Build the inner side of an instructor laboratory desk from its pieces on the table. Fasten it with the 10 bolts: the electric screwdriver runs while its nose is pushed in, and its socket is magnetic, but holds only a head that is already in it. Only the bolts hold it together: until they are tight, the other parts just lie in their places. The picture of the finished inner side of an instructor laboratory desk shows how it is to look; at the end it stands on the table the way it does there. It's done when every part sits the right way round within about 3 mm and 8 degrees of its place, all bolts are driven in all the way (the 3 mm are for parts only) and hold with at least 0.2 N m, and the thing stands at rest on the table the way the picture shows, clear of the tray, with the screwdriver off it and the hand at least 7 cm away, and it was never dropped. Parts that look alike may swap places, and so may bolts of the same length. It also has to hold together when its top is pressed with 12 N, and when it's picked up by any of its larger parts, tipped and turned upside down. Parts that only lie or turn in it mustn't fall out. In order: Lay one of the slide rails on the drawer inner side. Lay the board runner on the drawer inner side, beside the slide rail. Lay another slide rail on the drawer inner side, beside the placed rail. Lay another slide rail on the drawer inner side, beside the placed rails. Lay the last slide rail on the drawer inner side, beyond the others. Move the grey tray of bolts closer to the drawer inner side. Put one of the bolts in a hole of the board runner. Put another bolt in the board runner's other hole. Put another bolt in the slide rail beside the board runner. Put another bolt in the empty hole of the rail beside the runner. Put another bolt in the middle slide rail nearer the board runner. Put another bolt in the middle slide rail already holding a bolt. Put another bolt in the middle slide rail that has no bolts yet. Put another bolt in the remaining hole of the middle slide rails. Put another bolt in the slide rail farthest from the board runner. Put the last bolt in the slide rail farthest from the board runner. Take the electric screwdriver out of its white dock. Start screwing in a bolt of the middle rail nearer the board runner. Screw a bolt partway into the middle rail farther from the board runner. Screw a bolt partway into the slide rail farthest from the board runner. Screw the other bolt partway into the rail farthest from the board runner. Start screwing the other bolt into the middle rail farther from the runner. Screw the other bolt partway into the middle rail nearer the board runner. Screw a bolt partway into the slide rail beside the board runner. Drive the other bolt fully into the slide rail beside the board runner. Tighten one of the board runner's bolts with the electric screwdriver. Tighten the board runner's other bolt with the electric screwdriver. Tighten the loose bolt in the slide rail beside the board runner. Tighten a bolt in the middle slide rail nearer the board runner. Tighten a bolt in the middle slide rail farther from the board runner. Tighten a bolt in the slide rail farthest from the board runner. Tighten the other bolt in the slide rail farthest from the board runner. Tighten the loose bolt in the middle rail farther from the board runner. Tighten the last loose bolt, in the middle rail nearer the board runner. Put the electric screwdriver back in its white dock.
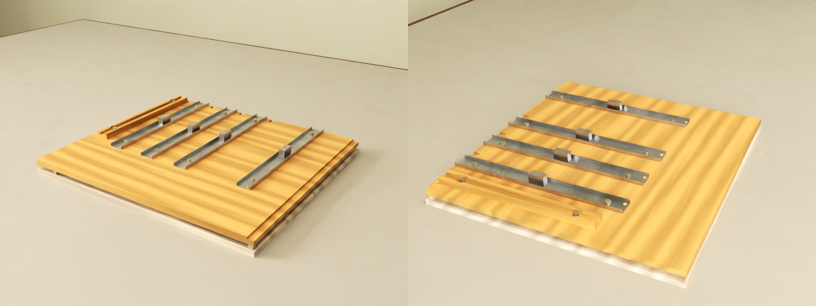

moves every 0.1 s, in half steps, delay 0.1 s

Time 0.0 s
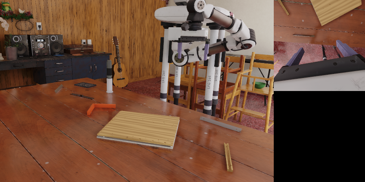C516 R565535514500600500413500548110e641512548

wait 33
R500498500
R500492500
R500478500e500478500
R500464500e502460499
R500450500e502448499
R500444500e502442499
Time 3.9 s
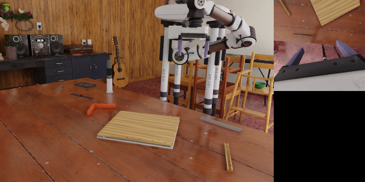C516 R565529514500600500413500548110e641505548

R500436500e502434499
R500432500e504430499
R500432500e505430496
R500438500e506432493
R500446500e508438493
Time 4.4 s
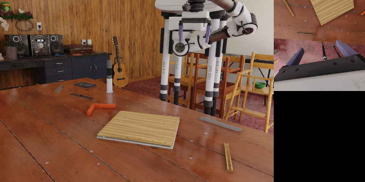C516 R565512514500600500413500548110e639489549

R500456500e510448492
R500470500e511462489
R500486500e509478490
hold
hold
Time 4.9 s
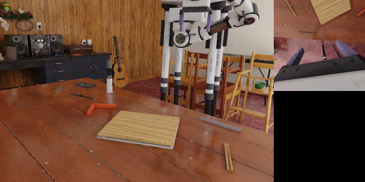C516 R565503514500600500413500548110e640481548

hold
hold
hold
hold
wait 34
R500488500e498486507
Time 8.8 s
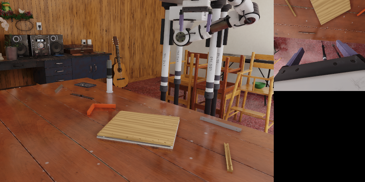C516 R565504514500600500413500548110e640481548

R500468500500498500500e493458522
R492482497500488500488e492452524
R479528491500472500500
R473570485500464500480
R474590482500464500500e499508492
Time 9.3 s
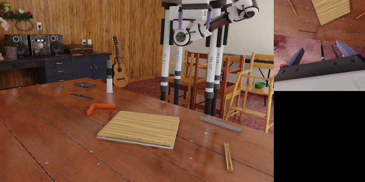C516 R562504513500600500407500537100e639474551

R475594486500464500488
R476596488498466501500
R475596486498466501492e497534471
R475596486501466502500e496550461
R475594486501466502491
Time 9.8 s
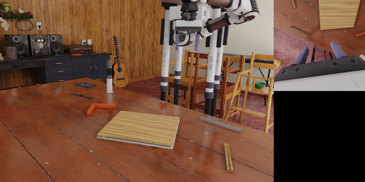C516 R556530509501600500400501505073e638481544

R476596488498468501500
R476596488497468499492
R476596488500466500500
R476596488500466500491e481528467
R477596490498466501500
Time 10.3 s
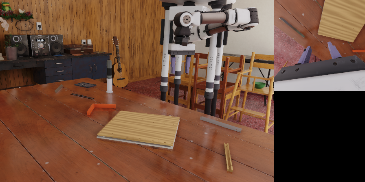C516 R549555506500600500403501475049e633490535

R477594490498468501492
R477592490500468500500
R479586489500470500494e477538468
R481574490498474501500
R484560491498478501497
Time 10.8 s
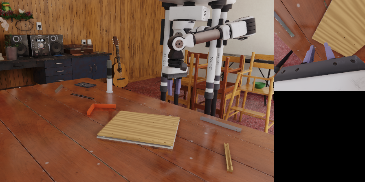C516 R544579503501600500414501448033e627500527

R487548494500482500500
R492532495500488500500
hold
hold
hold
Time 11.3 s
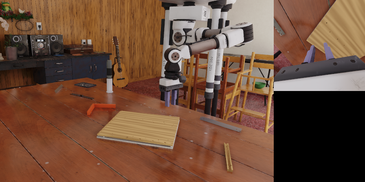C516 R541588502501600500421501439030e625505524

hold
R500500500
B500501500
B502503500
B503507500
B505511499
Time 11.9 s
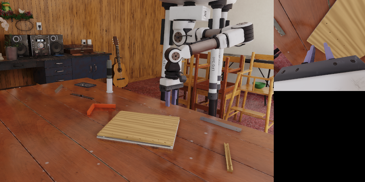C516 R542588501501600500421500439030e626504523

B506514499
B508518499
B510521499
B511524498
B512527498
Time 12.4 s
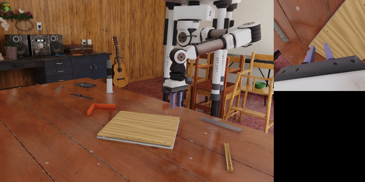C516 R547588494501600500420500440030e630504517

B513530498
B515533499
B516535498
B517537498
B518539498
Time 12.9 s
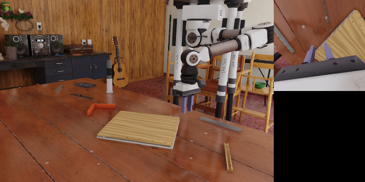C516 R557588479501600500420500440030e640504503

B519541498
B520543497
B520544497
B521545497
B521546498
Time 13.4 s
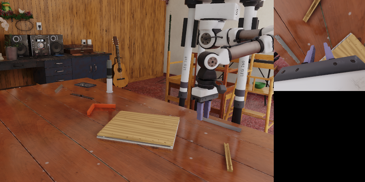C516 R571588458501600500419500441030e655504479

B521547498
B521547497
B521547497
B521546497
B521545498
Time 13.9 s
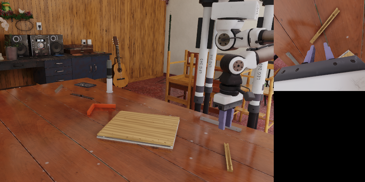C516 R584588439501600500419500442030e667504461

B521545497
B520544497
B519542497
B518540498
B518539498
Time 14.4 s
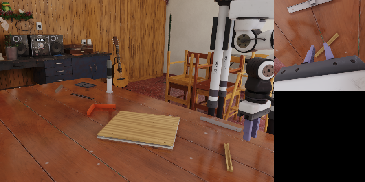C516 R598588417500600500418500442030e682504436

B517537498
B516535498
B514532498
B513529498
B512526499
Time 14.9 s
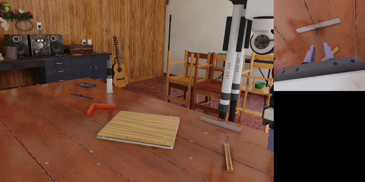C516 R608588401500600500418500443030e692504420

B511523499
B509520499
B507516499
B506513499
B504509499
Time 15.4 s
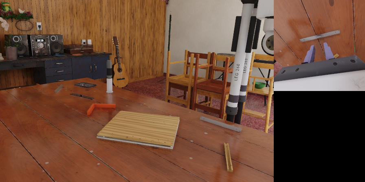C516 R613588392500600500418500443030e698504411

B503506500
hold
hold
hold
hold
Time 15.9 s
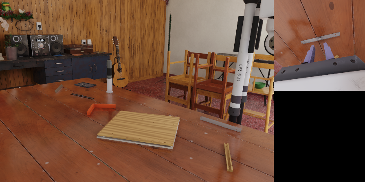C516 R614588391501600500418500443030e699504409

hold
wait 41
R500502500
R500516500
R498534501500500500503
R499554503
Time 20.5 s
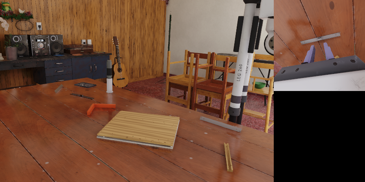C516 R614591391501600500418501443030e698507409

R499566503500498500500
R499566503e492534495
R499558503500500500495
R500546500
R500532500
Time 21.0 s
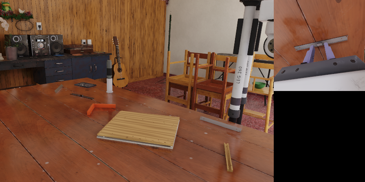C516 R614606391501600500418501443033e697514407

R501520502
R500508500
hold
R500500500500500500495
hold
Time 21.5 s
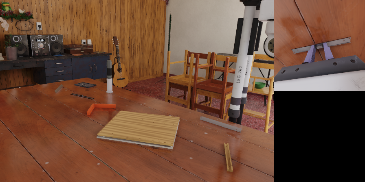C516 R614609391501600500418501443023e696517407

R500500500500500500495
hold
R500500500500500500495
hold
R500500500500500500495
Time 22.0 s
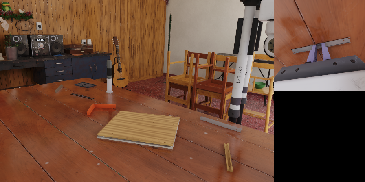C516 R614609391501600500418501443017e696517407

hold
R500500500500500500504
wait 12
R500484500
R498462501
R484444515500512500500
R465436533500528500500
R444446549500544500500e464468478
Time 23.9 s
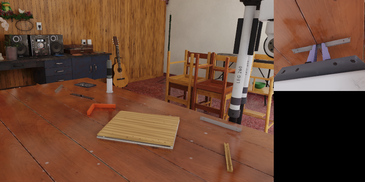C516 R612601393500600500415500448017e696514407

R429466561500556500500
R421484567500562500500e428492463
R419494569501564502500
R418496570503564501500e414502464
R417494568500564500500
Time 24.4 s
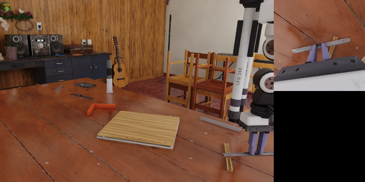C516 R591594412500600500400500503017e677510398

R418496570500564500500
R418498570500564500500e397508477
R418496570500564500500
R416496573500564500500e388504492
R416498573501564502500
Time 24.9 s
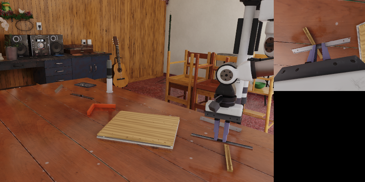C516 R569593431501600499419501558017e648511393

R418496570501564502500e391504505
R419494569500564500500
R419496569500564500500
R419498569500564500500e397506527
R419494569501564502500
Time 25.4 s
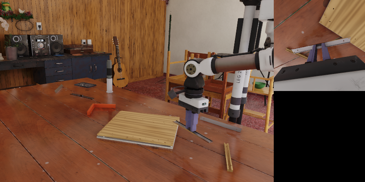C516 R548592450500600500464501593017e619513398

R421494569501564502500e403504537
R421494569500562500500
R427504562500558500500
R438514556501550502500e430512542
R453520539501536502500
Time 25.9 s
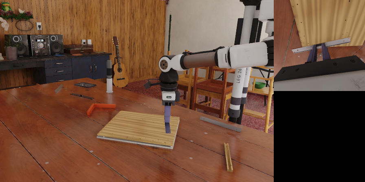C516 R529593467500600500517500598017e596515409

R473528523500522500500
R488524509500510500500
R496514501
hold
hold
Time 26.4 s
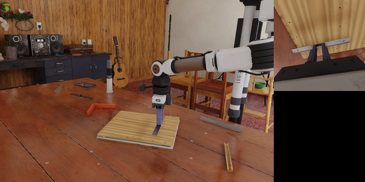C516 R526597470500600500528500596017e592518412

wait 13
R503502501
R511514500
R516524498
R513526499
R506522500
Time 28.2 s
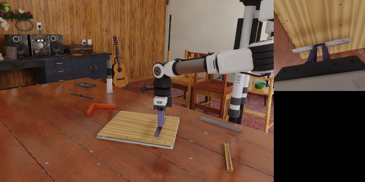C516 R528600470500600500527500596017e593520412

R503516501
R502510499
R500506500
R500506500
R500504500
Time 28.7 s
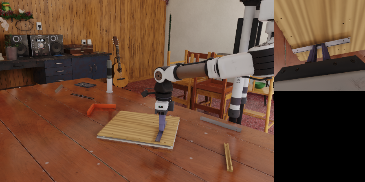C516 R528604470500600500527500596017e593522412

R500504500
hold
R500504500
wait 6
R500502500500500500515
R500502500500500500511
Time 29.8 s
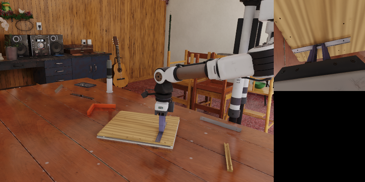C516 R528604470500600500527500596017e593522412

hold
R500502500
hold
hold
hold
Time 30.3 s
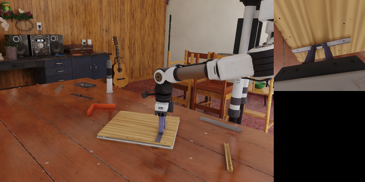C516 R528605470500600500527500596028e593522412

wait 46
R500492500e499488498
R501472497
R511454489500510500503
R530446471500526500500
R551458455500544500507e560464462
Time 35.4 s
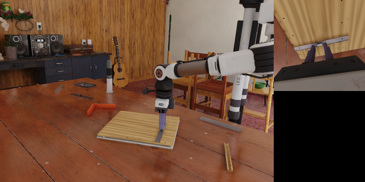C516 R529600469500600500530500596028e595519411

R564472439500556500500
R573484434500562500506e586474456
R574492431499564498500
R574496431500564500504
R574500431500564500500e596482472
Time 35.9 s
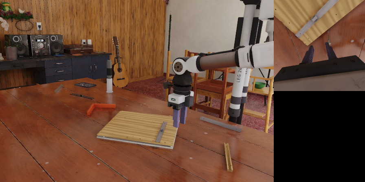C516 R547592452500600500575501566043e619511398

R574496429499564498504
R574496431499564498500
R573498434500564500504
R570496432500562500500
R567496436499560498503
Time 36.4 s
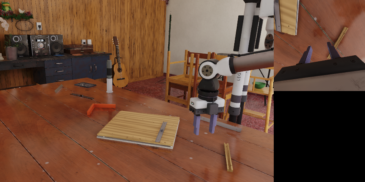C516 R566592433499600500599501514051e646506393

R560496445499552498500
R551496455500544500500
R540496463500536500500
R528498472500526500500
hold
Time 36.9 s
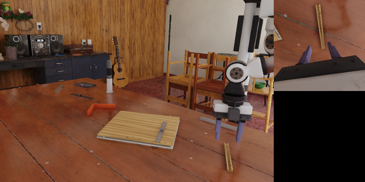C516 R579591421500600500596500473054e662503395

R503500497500502500505
hold
R500500500
hold
R500500500500500500504
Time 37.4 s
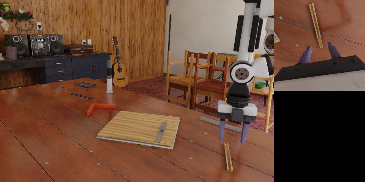C516 R580591420500600500596500471059e662502395

R500500500500500500497
hold
hold
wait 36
R501510504500500500495
R502526510
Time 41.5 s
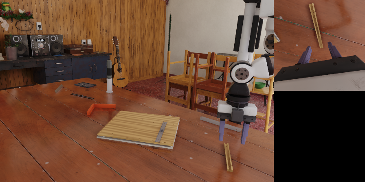C516 R580591420500600500596500471056e662503395

R503544514
R505554518
R506556515500500500504
R505554513500502500504
R504548509500500500504e487524499
